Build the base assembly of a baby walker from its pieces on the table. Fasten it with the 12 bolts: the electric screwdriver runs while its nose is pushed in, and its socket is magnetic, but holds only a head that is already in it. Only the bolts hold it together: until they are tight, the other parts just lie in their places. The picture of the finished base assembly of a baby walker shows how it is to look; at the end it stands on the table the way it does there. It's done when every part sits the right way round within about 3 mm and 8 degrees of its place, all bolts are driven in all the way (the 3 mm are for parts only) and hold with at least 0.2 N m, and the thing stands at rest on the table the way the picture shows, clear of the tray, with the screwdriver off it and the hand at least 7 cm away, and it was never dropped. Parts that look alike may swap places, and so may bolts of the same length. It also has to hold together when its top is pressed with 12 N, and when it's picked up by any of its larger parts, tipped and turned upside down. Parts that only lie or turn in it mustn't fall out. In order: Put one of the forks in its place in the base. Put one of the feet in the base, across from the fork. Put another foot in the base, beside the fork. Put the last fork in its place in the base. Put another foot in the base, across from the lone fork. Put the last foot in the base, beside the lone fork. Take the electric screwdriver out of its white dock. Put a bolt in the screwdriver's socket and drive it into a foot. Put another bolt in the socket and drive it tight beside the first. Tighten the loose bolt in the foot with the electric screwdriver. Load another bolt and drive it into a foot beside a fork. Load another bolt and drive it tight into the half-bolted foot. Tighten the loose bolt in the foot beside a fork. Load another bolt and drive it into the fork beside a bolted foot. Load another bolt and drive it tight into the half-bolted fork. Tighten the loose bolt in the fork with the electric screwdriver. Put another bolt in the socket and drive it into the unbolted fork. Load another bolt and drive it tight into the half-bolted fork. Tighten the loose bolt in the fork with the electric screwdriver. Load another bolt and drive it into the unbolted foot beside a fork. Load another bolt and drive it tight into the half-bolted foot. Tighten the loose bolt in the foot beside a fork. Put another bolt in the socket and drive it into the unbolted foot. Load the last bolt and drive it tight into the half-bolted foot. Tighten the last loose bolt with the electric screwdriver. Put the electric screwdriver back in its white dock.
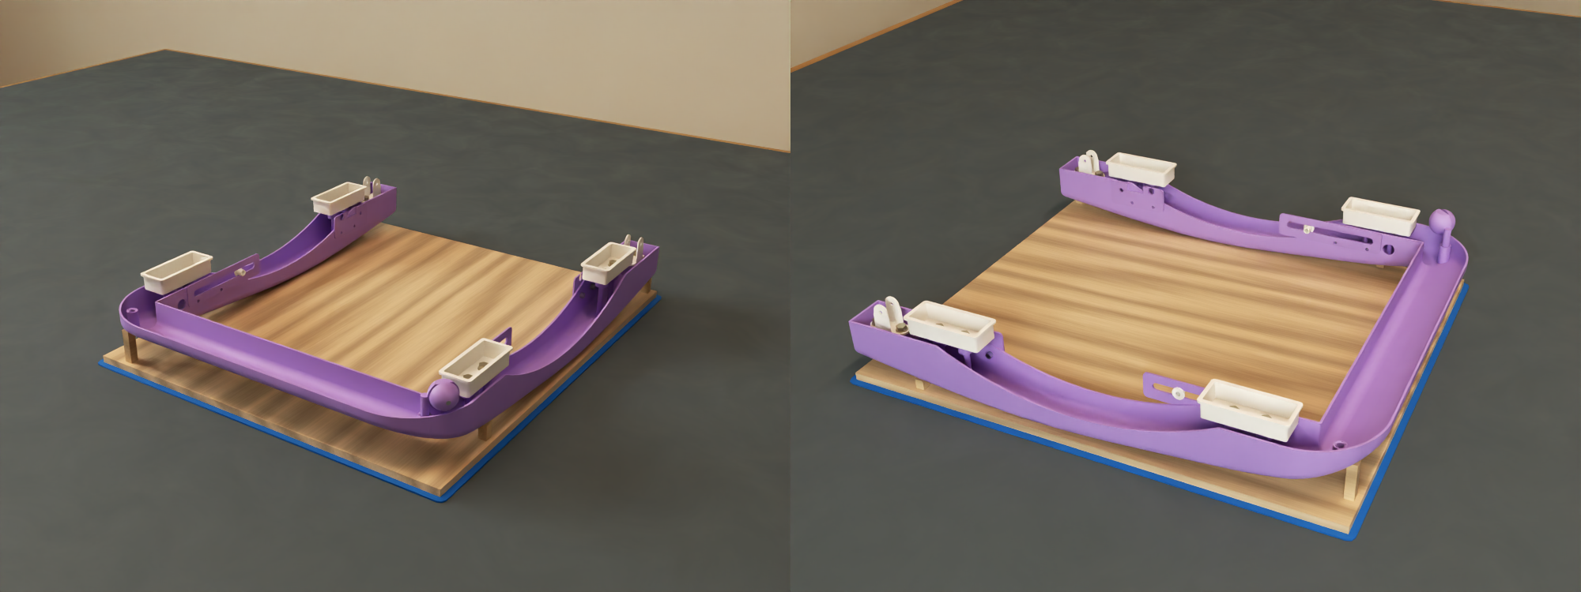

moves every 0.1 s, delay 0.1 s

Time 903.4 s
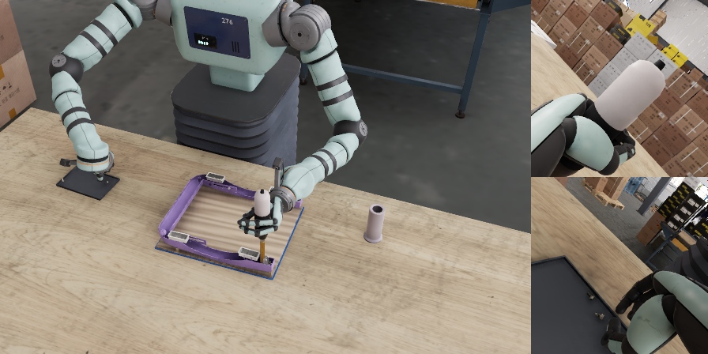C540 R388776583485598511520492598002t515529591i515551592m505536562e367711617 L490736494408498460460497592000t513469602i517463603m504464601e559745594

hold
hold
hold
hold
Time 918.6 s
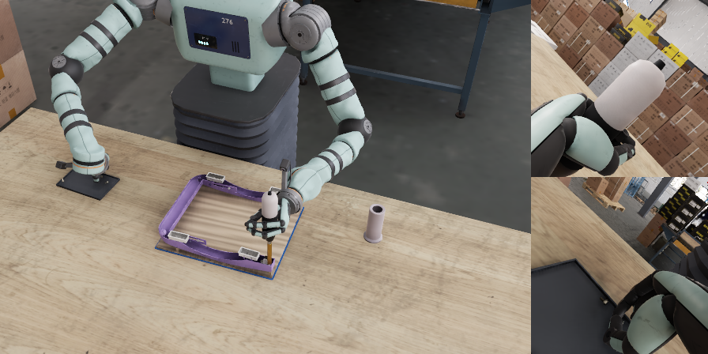C540 R384779584484598512519491598000t515532590i516543592m505537555e366712618 L494736492408499460460497592000t513469602i517464603m504465601e562743593

hold
hold
hold
Rt500503498
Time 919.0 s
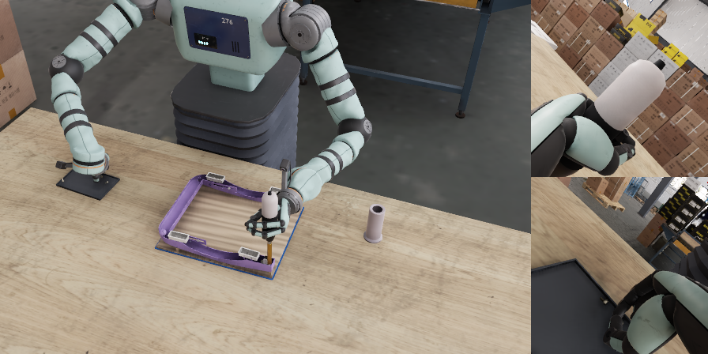C540 R384779584484598512519491598000t515532590i516543592m505537555e366712618 L494736492408499460460497592000t513469602i517464603m504465601e562743593

hold
hold
hold
hold
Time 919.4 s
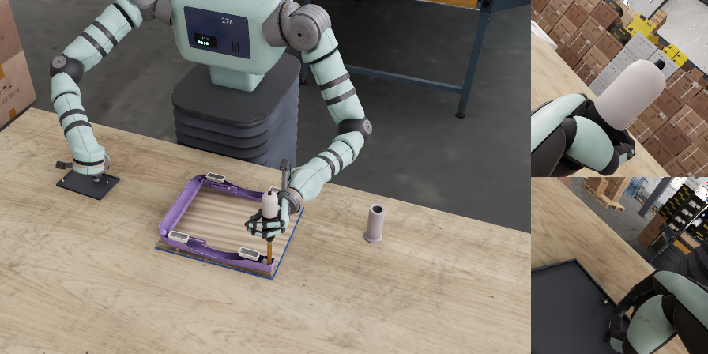C540 R384779584484598512519491598000t515532590i516543592m505537555e366712618 L494736492408499460460497592000t513469602i517464603m504465601e562743593

hold
Rt501506497i501495497
R500498501t501510495i502491495
Rt501511493i502490493m500500499
